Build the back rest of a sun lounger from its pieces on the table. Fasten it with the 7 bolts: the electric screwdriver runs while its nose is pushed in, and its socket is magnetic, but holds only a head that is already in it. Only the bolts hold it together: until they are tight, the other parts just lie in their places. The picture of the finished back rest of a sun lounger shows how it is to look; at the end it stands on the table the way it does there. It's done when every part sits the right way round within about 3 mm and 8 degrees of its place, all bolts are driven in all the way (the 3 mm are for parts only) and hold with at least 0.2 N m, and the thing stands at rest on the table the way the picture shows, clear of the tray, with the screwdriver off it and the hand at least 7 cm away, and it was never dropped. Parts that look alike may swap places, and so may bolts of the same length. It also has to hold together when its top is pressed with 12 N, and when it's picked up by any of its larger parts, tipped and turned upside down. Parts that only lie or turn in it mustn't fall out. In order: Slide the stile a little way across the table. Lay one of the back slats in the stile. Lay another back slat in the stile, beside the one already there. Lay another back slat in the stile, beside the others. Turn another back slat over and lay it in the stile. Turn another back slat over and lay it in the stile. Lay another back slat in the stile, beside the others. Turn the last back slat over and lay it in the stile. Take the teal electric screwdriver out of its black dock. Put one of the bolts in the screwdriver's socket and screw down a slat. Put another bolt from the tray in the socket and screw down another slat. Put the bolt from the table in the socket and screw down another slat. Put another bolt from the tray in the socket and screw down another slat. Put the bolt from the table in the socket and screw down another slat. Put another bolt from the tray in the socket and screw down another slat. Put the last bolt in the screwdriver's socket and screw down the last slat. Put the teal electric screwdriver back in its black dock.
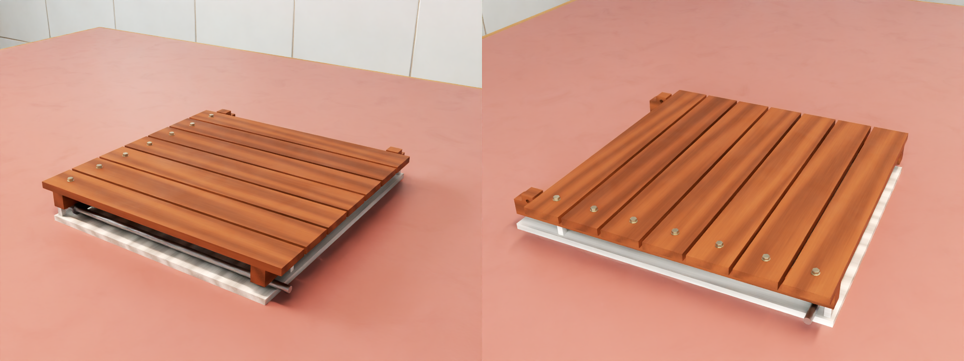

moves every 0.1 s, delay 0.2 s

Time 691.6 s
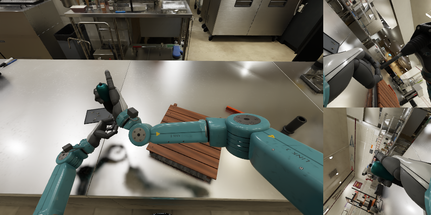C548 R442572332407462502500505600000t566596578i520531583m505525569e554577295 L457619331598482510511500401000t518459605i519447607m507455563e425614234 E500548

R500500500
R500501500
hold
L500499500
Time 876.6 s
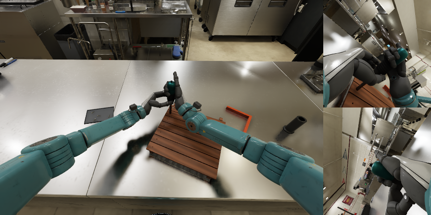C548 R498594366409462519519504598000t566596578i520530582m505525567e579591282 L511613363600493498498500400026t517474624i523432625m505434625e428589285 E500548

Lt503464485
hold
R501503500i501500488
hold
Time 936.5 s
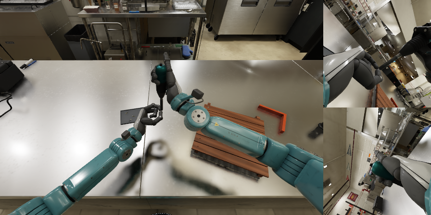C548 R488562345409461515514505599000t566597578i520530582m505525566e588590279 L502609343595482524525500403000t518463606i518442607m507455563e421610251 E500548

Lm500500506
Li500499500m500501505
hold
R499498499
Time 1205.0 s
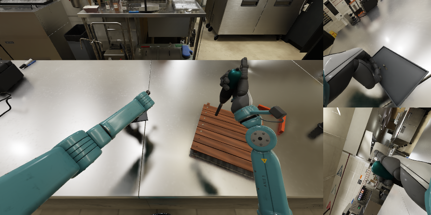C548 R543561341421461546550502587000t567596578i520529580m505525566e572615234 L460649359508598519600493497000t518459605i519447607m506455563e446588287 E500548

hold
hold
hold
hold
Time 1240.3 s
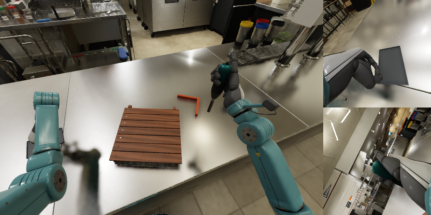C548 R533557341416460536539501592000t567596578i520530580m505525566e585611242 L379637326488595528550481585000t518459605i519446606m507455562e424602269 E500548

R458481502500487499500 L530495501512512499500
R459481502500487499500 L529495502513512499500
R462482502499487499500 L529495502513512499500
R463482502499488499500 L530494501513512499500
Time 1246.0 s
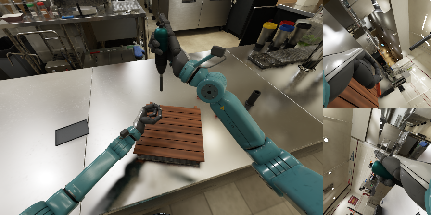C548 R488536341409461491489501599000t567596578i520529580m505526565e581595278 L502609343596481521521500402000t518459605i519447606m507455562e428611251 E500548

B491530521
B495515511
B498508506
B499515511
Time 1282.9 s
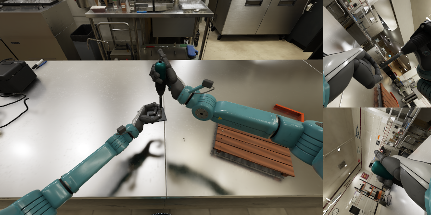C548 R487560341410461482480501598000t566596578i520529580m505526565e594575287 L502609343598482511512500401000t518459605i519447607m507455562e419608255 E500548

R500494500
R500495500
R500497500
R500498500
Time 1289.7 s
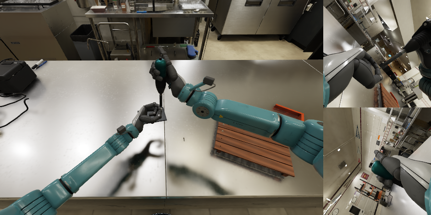C548 R487558341410461482480501598000t566596578i520529580m505526565e595575287 L502609343598482511512500401000t518459605i519447607m507455562e419608255 E500548

hold
R500501500 L500501500
L500500500
R500501500
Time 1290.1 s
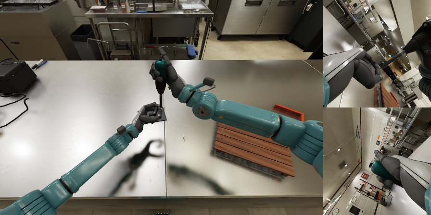C548 R488559341410461482480501598000t566596578i520529580m505526565e595575287 L502609343598482511512500401000t518459605i519447607m507455562e419608255 E500548

hold
R500500499
R500500499
hold
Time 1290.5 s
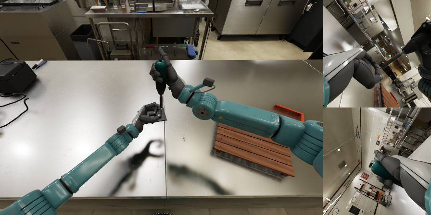C548 R488559341410461482480501598000t566596578i520529580m505526565e595575287 L502609343598482511512500401000t518459605i519447607m507455562e419608255 E500548

R500501500
hold
R500500499
R500500499
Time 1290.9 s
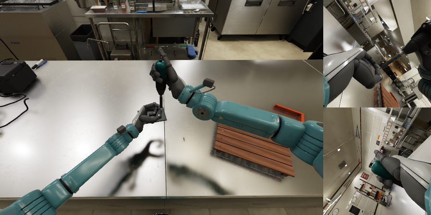C548 R488560340410461482480501598000t566596578i520529580m505526565e595575287 L502609343598482511512500401000t518459605i519447607m507455562e419608255 E500548

hold
hold
hold
hold
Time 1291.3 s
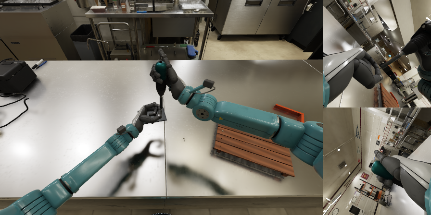C548 R488560340410461482480501598000t566596578i520529580m505526565e595575287 L502609343598482511512500401000t518459605i519447607m507455562e419608255 E500548

Re499506497
hold
hold
hold
hold
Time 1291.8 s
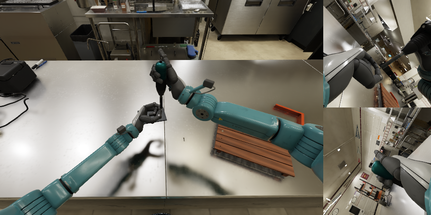C548 R488560340410461482480501598000t566596578i520529580m505526565e594577286 L502609343598482511512500401000t518459605i519447607m507455562e419608255 E500548

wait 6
R500500500
R500501500
hold
hold
R500500500
hold
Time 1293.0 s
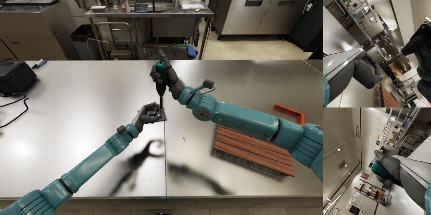C548 R488560340410461482480501598000t566596578i520529580m505526565e594577286 L502609343598482511512500401000t518459605i519447607m507455562e419608255 E500548

R500500500
R500500500
hold
R500500500
hold
R500500500
R500500500
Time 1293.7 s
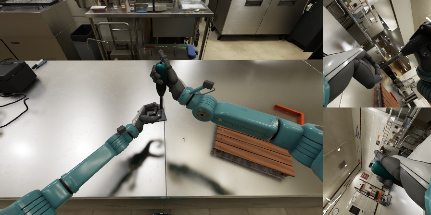C548 R488561340410461482480501598000t566596578i520529580m505526565e594577286 L502609343598482511512500401000t518459605i519447607m507455562e419608255 E500548

hold
R499500500
R499501500
hold
hold
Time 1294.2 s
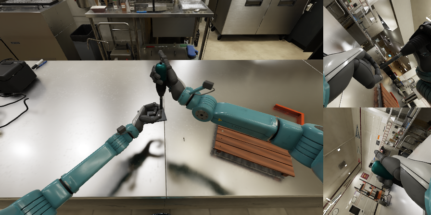C548 R488561340410461482480501598000t566596578i520529580m505526565e594577286 L502609343598482511512500401000t518459605i519447607m507455562e419608255 E500548

R500500500
hold
hold
R500501500
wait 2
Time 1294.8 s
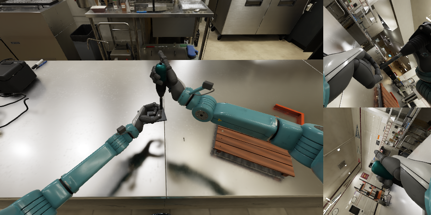C548 R488562340410461482480501598000t566596578i520529580m505526565e594577286 L502609343598482511512500401000t518459605i519447607m507455562e419608255 E500548

hold
hold
hold
hold
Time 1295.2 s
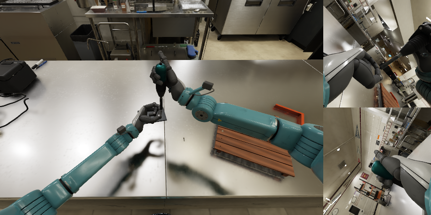C548 R488562341410461482480501598000t566596578i520529580m505526565e594577286 L502609343598482512512500401000t518459605i519446607m507455562e419608255 E500548

hold
hold
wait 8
Re498507496
hold
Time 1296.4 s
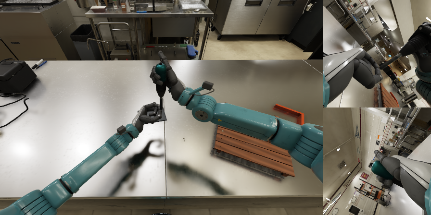C548 R488562341410461482480501598000t566596578i520529580m505526565e594577286 L502609343598482511512500401000t518459605i519446607m507455562e419608255 E500548

hold
hold
hold
hold
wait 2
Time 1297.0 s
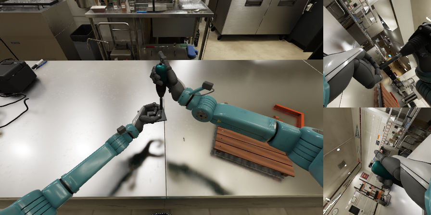C548 R488562341410461482480501598000t566596578i520529580m505526565e594579285 L502609343598482511512500401000t518459605i519446607m507455562e419608255 E500548

hold
hold
hold
hold
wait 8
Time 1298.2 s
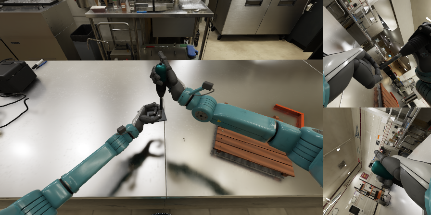C548 R488562341410461482480501598000t566596578i520529580m505526565e594579285 L502609343598482511512500401000t518459605i519446607m507455562e419608255 E500548

hold
hold
hold
hold
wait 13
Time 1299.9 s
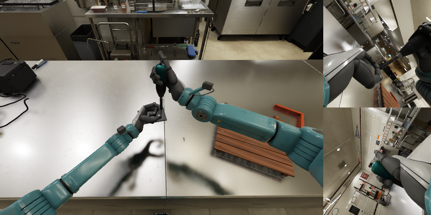C548 R488562341410461482480501598000t566596578i520529580m505526565e594579285 L502609343598482511512500401000t518459605i519446607m507455562e419608255 E500548

hold
hold
hold
hold
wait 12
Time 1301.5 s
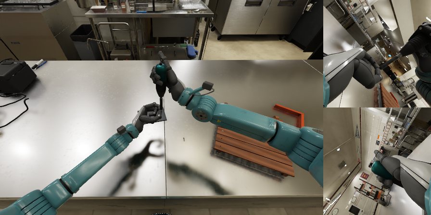C548 R488562341410461482480501598000t566596578i520529580m505526565e594579285 L502609343598482511512500401000t518459605i519446607m507455562e419608255 E500548

hold
hold
hold
hold
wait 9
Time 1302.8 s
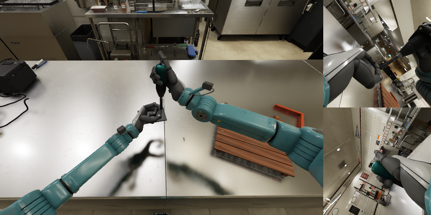C548 R488562341410461482480501598000t566596578i520529580m505526565e594579285 L502609343598482511512500401000t518459605i519446607m507455562e419608255 E500548

hold
Lt502493496
hold
hold
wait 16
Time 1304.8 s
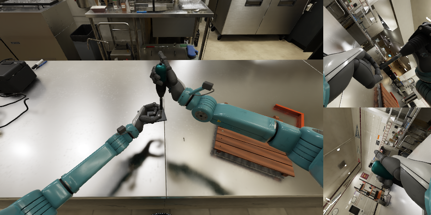C548 R488562341410461482480501598000t566596578i520529580m505526565e594579285 L502609343598482511512500401000t518459605i519446607m507455562e419608255 E500548

hold
hold
hold
hold
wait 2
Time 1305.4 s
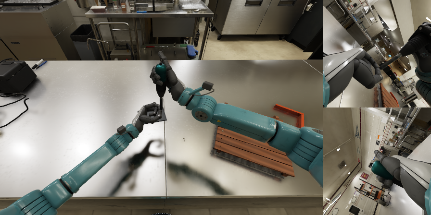C548 R488562341410461482480501598000t566596578i520529580m505526565e594579285 L502609343598482511512500401000t518459605i519446607m507455562e419608255 E500548

hold
hold
hold
hold
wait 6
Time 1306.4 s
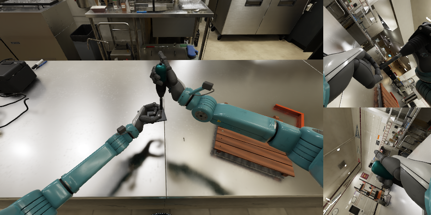C548 R488562341410461482480501598000t566596578i520529580m505526565e594579285 L502609343598482511512500401000t518459605i519446607m507455562e419608255 E500548

hold
hold
hold
hold
hold
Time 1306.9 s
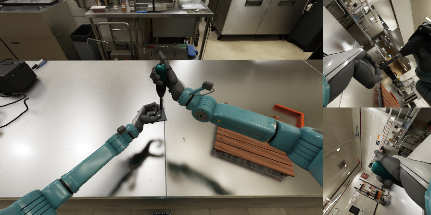C548 R488562341410461482480501598000t566596578i520529580m505526565e594579285 L502609343598482511512500401000t518459605i519446607m507455562e419608255 E500548

hold
hold
Lt501493496
hold
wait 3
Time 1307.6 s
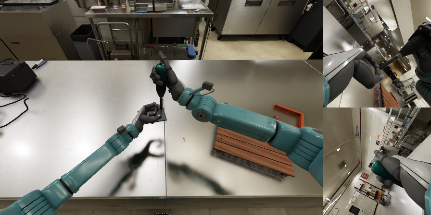C548 R488562341410461482480501598000t566596578i520529580m505526565e594579285 L502609343598482511512500401000t518459605i519446607m507455562e419608255 E500548

hold
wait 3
Lt501494496
Lt500497499i500502499
Lt500501500i500499500
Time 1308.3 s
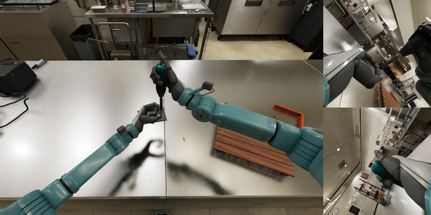C548 R488562341410461482480501598000t566596578i520529580m505525565e594579285 L502609343598482511512500401000t518459605i519446607m507455562e419608255 E500548

hold
Lt500502500i500498500
Lt500503500i499497500
Lt500505501i499496500
Lt500510502i499493500m500501505
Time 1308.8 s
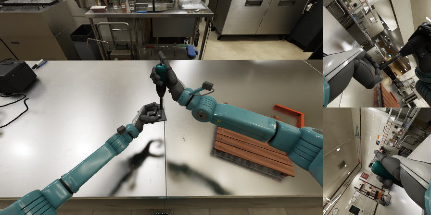C548 R488562341410461482480501598000t566596578i520529580m505525565e594579285 L502609343598482511512500401000t518460605i519445607m507455562e419608255 E500548

Lt500508502i499494501m500502507
Lt500504500m500501508
Lm500500506
Lm500500504
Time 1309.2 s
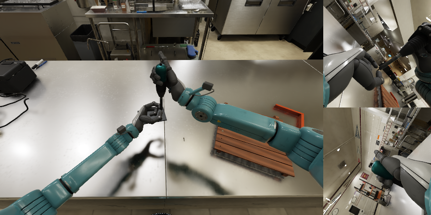C548 R488562341410461482480501598000t566596578i520529580m505525565e594579285 L502609343598482511512500401006t518469607i518438607m507456567e419608255 E500548

hold
R500498500 Lm500500502
R500497500
R500494500 L497501499
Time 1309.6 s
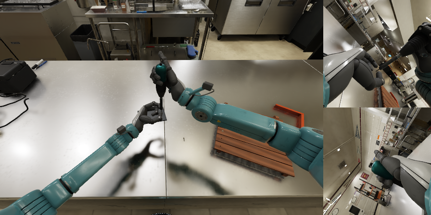C548 R488562341410461482480501598000t566596578i520529580m505525565e594579285 L502609343598482511512500401007t518469606i518437608m507457573e419608255 E500548

R500492500 L493502498
R501491498500501499500 L488502498
R504492496500502499500 L483503497500500501500
R510500492500505500500 L483503495500500503500
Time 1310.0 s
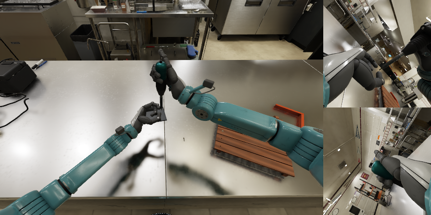C548 R488560341410461482480501598000t566596578i520529580m505525565e594579285 L500610342598482511512500401007t518469606i518437608m507457574e418608254 E500548

R516509487501509500500 L486502492500501506500
R522518483501513500500 L493501489499502510500
R527524481501515500500 L498500486499503514500
R528527481500515500500 L501499485499504516500
